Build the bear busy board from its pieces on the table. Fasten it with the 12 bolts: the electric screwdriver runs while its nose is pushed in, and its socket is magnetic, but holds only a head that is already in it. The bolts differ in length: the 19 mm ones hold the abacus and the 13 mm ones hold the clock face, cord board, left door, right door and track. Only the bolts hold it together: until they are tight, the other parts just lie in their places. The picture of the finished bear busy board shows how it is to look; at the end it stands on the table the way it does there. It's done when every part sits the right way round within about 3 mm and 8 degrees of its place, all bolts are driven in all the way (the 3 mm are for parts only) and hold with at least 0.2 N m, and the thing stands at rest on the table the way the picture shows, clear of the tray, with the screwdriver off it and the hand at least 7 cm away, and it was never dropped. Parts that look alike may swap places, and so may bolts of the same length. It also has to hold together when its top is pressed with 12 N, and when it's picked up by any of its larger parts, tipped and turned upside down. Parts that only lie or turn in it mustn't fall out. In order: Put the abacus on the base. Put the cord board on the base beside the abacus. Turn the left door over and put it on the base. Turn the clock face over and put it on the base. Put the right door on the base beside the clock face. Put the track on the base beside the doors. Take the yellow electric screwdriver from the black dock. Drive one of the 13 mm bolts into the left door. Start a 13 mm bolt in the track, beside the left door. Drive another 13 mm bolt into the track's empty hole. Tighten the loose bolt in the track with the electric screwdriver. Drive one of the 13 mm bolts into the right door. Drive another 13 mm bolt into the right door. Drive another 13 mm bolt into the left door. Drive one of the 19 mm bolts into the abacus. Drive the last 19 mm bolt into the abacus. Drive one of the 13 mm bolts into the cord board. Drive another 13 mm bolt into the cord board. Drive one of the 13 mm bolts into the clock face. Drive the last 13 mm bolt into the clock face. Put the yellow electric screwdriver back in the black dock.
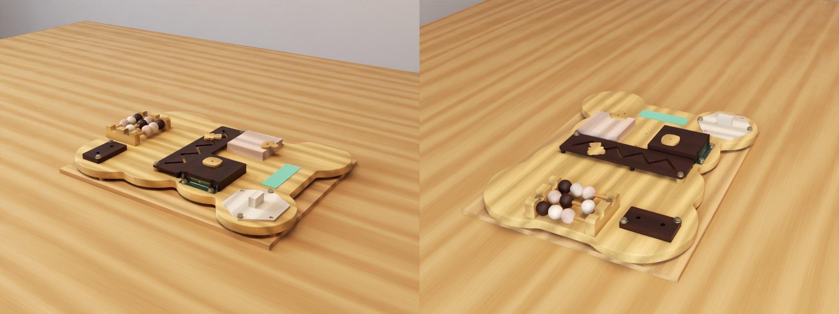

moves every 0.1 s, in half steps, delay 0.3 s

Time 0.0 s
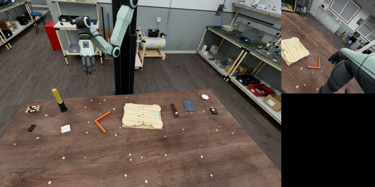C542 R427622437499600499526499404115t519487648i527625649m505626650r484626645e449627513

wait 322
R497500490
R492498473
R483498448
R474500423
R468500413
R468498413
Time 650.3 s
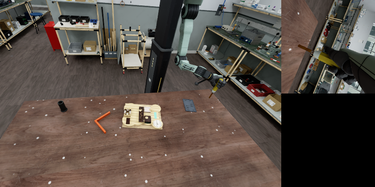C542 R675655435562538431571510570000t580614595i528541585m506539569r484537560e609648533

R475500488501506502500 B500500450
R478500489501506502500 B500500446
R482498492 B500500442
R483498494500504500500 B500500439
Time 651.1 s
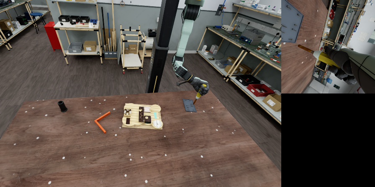C542 R622655411531537413592510537000t580614595i528541585m506539569r484537560e599648527

R496498502500502500500 B500500434
R503498501 B500500436
R505498502 B500500439
R510498501501498502500 B500500442
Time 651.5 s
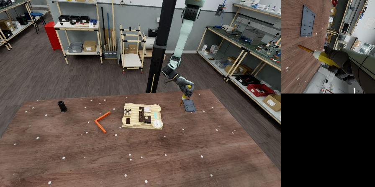C542 R589655407512538408598510516000t580614595i528541585m506539569r484537560e592648525

R513500499 B500500446
R515500499502496499500 B500500451
R520498498502496499500 B500500456
R523498496502496499500 B500500462
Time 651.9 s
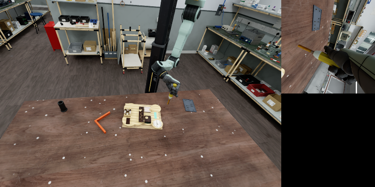C542 R563655409494537407599510498000t580614595i528541585m506539569r484537560e587648525

R525500495502494499500 B500500469
R527498494500494500500 B500500475
R528498494500494500500 B500500482
R528498494502494499500 B500500489
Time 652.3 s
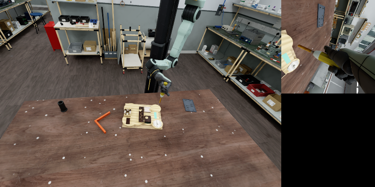C542 R548655412486538409599510488000t580614595i528541585m506539569r484537560e584648525

R530498493502494499500
R528498494500494500500
R522498495
R512498498502498499500
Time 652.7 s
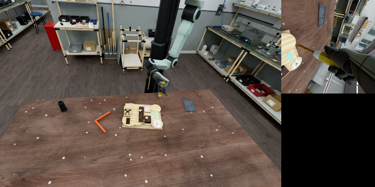C542 R548655412485538409599510488000t580614595i528541585m506539569r484537560e584648525

R506498499
hold
hold
hold
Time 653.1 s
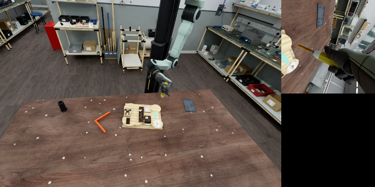C542 R552655411488538408599509491000t580614595i528541585m506539569r484537560e585648525

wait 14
R502500504502502499500
R507504508505508497500
R513508516511514494500
R521512521514520492500
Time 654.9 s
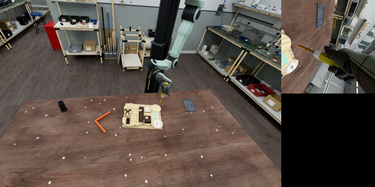C542 R552655411487538408599509490000t580614595i528541585m506539569r484537560e585648525

R523514526516526491500
R525516529518528490500
R526516531519528489500
R525516532519530489500
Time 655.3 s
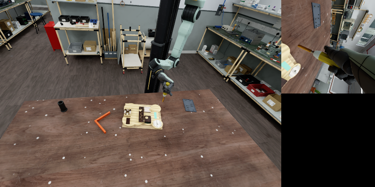C542 R556658415476547415597505476000t580614595i528541585m506539569r484537560e592650531

R525516529519530489500
R525516529519528489500
R525516529519528489500
R524516528518530490500
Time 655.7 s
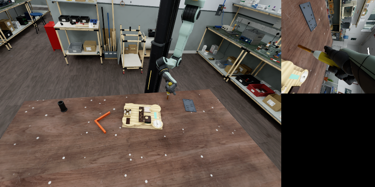C542 R561663422463561430589503455000t580614595i528541585m506539569r484537560e600652539

R523518526519530489500
R522518527519530489500
R522518527519528489500
R523518526518528488500
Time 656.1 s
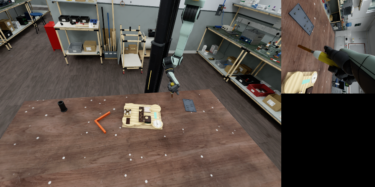C542 R566668429454572449577504436000t580614595i528541585m506539569r484537560e604652546

R523518529518530488500
R521518530519530489500
R520516528519530489500
R521516525519530489500
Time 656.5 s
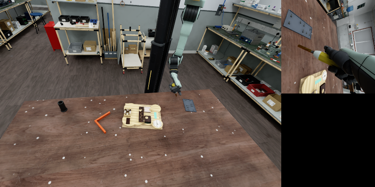C542 R570673436451582470561508421000t580614595i528541585m506539569r484537560e605652549

R521518525520528487500
R522520527520528487500
R523520529519530489500
R523518529519530489500
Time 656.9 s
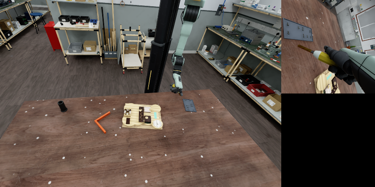C542 R575677444454589493543515411000t580614595i528541585m506539569r484537560e604652548

R522518527519530489500
R519520526518530488500
R518520524518528488500
R516518525519528489500
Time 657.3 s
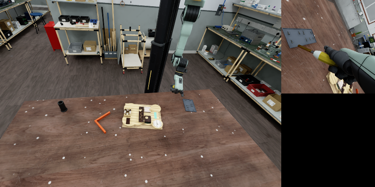C542 R580682451462591516523526406000t580614595i528541585m506539569r484537560e604652547

R517520527519530489500
R518522529518530488500
R518520529518528488500
R518518529518528488500
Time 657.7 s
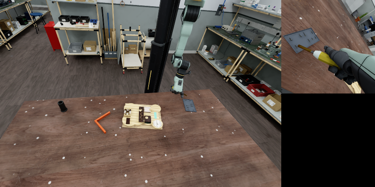C542 R585687458476590536504538408000t580614595i528541585m507539569r484537560e603652544

R518520529518530488500
R515520528519530489500
R514522526516526491500
R512524521511520491500
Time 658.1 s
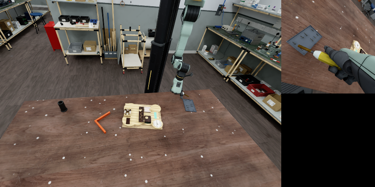C542 R590692465494585552487551415000t580614595i528541585m506539569r484537560e603652542

R508526514508514493500
R504530507
R501526502500502500500
hold
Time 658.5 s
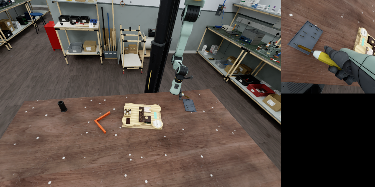C542 R593698470508579561477561424000t580614595i528541585m506539569r484537560e603652542

R500500500
hold
hold
R500498500497500499500
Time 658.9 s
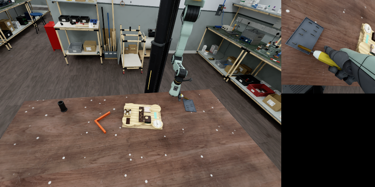C542 R593701471508579561477561424000t580614595i528541585m507539569r484537560e603652542

hold
hold
hold
hold
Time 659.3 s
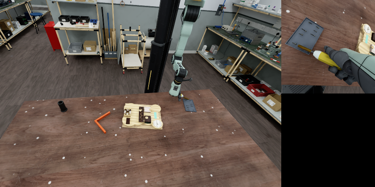C542 R593701471508579560477560424000t580614595i528541585m507539569r484537560e603652543

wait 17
R502502499
R504506500
R507508501
R509510500
R509508500
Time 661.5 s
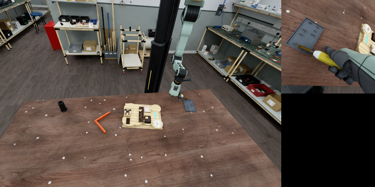C542 R593702471508579560477560424000t580614595i528541585m507539569r484537560e603652543

R509506500
R506504499
R504502500
R505500502
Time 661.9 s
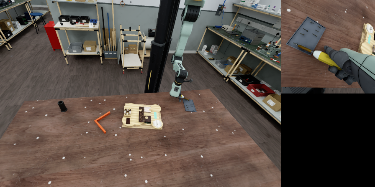C542 R595704471508579560477560424000t580614595i528541585m507539569r484537560e603652544

R507500501
R507500501
R506500499
hold
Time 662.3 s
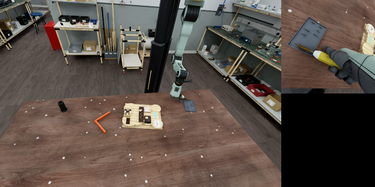C542 R597704471508579560477560424000t580614595i528541585m506539569r484537560e603652544

hold
R500500500
hold
hold
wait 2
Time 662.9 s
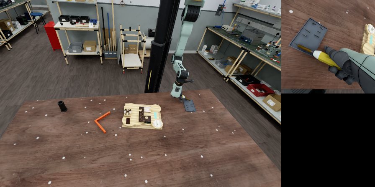C542 R598705470509579560477560424000t580614595i528540585m506539569r484537560e603652544

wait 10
R504498500
R509498500
R511500499
R509500500
R507500501
R505500502
hold
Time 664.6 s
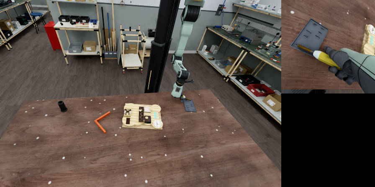C542 R599705470509579560477560424000t580614595i528540585m506539569r484537560e603652544

hold
hold
hold
hold
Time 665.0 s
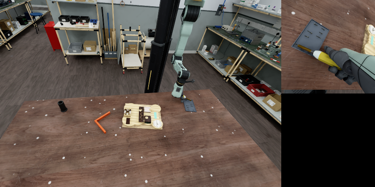C542 R600705470509580560477560424000t580614595i528540585m506539569r484537560e603652544

hold
R504498498
R504496498
R504494500
hold
R500494500
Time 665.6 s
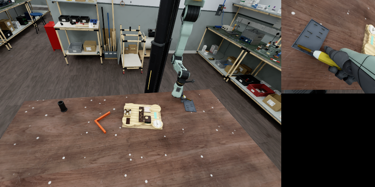C542 R600704470509579560477560424000t580614595i528541585m506539569r484537560e603652544

hold
hold
R499502498
R497504499
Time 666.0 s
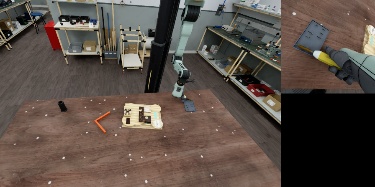C542 R601704470508579560477560424000t580614595i528541585m506539569r484537560e603652544

R496500500
R495496498
R492492498
R490490499
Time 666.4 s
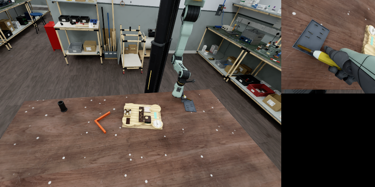C542 R600704470508579560477560424000t580614595i528541585m506539569r484537560e603652544

R489488501
R489488501
R488490502
R489492501
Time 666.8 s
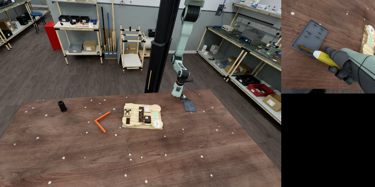C542 R598703470508579560477560424000t580614595i528541585m507539569r484537560e603652543

hold
hold
hold
hold
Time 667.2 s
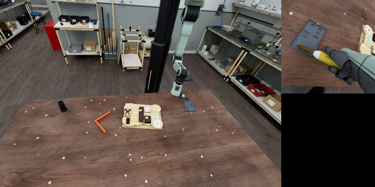C542 R596701471508579560477560424000t580614595i528541585m507539569r484537560e603652543

hold
hold
hold
hold
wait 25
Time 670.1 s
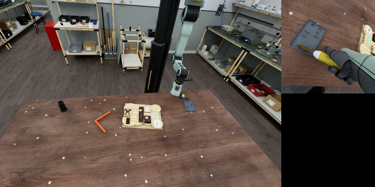C542 R596701470508579560477560424000t580614595i528541585m507539569r484537560e603652543

hold
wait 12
R499486498
R495470496
R481460478495498507500
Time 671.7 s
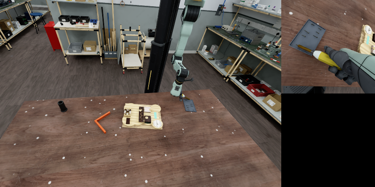C542 R596701470508579560477560424000t580614595i528541585m507539569r484537560e603652543

R462458459491494516500
R451456445489492522500
R447456438488492527500
R445456432486492528500
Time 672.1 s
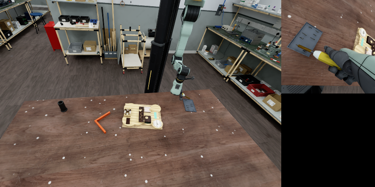C542 R591693466502582558475556421000t580614595i528541585m507539569r484537560e603652539

R441456430486492528500
R442456432486492528500
R445456432484490529500
R445458432484490529500
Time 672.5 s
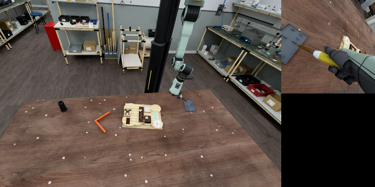C542 R578684450481585549469542415000t580614595i528541585m507539569r484537560e602651528

R443458433484492529500
R441458434484492529500
R441458434484490529500
R440458433486490528500
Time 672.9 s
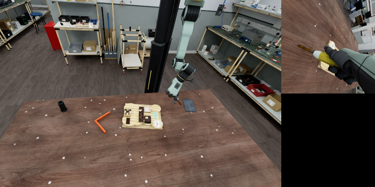C542 R564675435460583539466526410000t580614595i528541585m507539569r484537560e601649519

R439458431487490530500
R436464430491490530500
R432474430499490530500
R427482430504492532500
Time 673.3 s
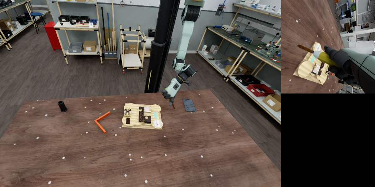C542 R549665419440575528468510406000t580614595i528541585m507539569r484537560e599646511

R427486430508492532500
R428488432510492531500
R428490435510490531500
R443500449507492526500
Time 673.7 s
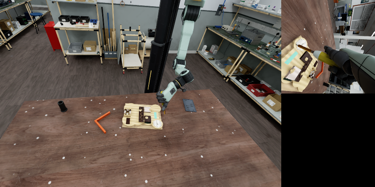C542 R532660404423557528471507405000t580614595i528541585m507539569r484537560e596641499

R463512466505494518500
R480524481
R494530494499496503500
R500524500
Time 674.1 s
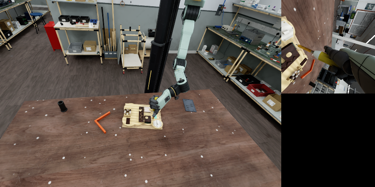C542 R519659393412538528473510404000t580614595i528541585m507539569r484537560e592635489

hold
hold
hold
hold
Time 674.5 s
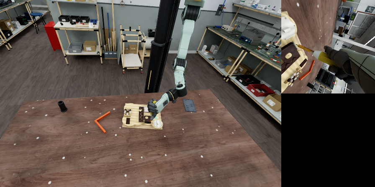C542 R518663391411537527474509404000t580614595i528541585m507539569r484537560e592634489

hold
hold
hold
hold
hold
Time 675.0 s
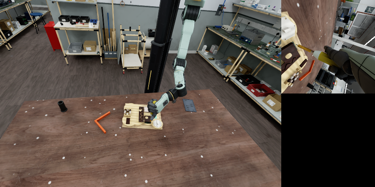C542 R518664391411537527475509404000t580614595i528541585m507539569r484537560e592635489

hold
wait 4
R500500500
R501508502
R501516502499500498500
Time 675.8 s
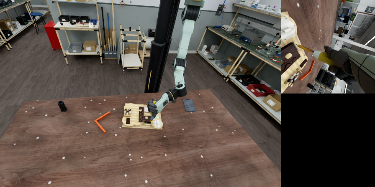C542 R518664391411537527475509404000t580614595i528541585m507539569r484537560e592635489

R503516501
R500508500
R500504500
R499502503
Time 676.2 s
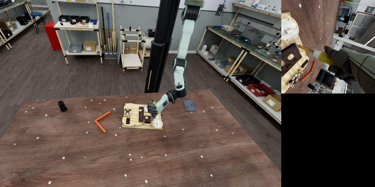C542 R518667392411537527475509404000t580614595i528541585m507539569r484537560e592635489

hold
R502500504
R504500503
R504500503
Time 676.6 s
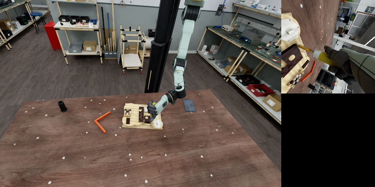C542 R518668392411537527475509404000t580614595i528541585m507539569r484537560e592635489

hold
R503498501
R503498501501500497500
R500500500
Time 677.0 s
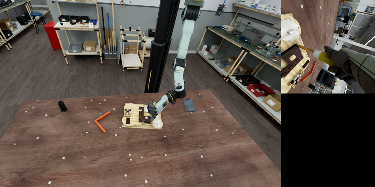C542 R519668392411537527475509404000t580614595i528541585m507539569r484537560e592635490

R499500498
hold
R502502499
hold
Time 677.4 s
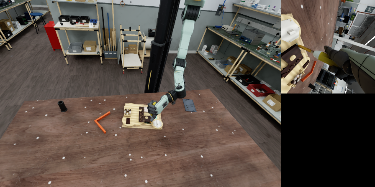C542 R519668392411538527475509404000t580614595i528541585m507539569r484537560e592635489

hold
hold
hold
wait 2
R498502501
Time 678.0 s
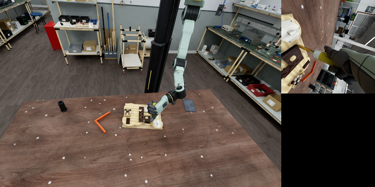C542 R519668392411537527475509404000t580614595i528541585m507539569r484537560e592635489

R498504501
R500502500
R501502502
R499504503
R499506503
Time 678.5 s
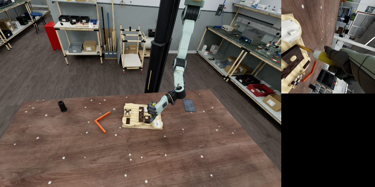C542 R518669392411538527475509404000t580614595i528541585m507539569r484537560e592635489

R498508501
R498512501
R498512501
R499512503
